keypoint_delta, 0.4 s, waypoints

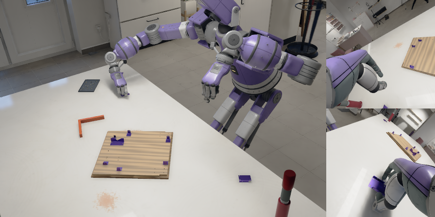R -283 983 1672, 2 100 -3, 42 -4 -91, 25, tips 16 19 107, 17 74 108, 6 44 74, -10 40 66. L 140 664 1078, 0 100 0, 67 0 74, 5, tips 15 -32 124, 15 -62 125, 7 -44 74, -10 -41 66. Base. Camera 983, -3 55 84, 100 6 0

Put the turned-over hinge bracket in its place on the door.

R500502500500501500500501500t501500500i500501499m500500500r500500500 L500500500497500497503500504t500501500i500500500m500500500r500500500
